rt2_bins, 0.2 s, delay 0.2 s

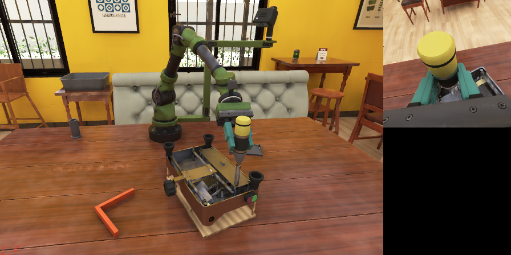R 566 192 246, 83 0 -56, -1 -100 -1, 38. Camera 1075 -6 535, -90 12 -42, 13 99 1

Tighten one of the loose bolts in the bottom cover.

0 128 128 128 128 128 128 180
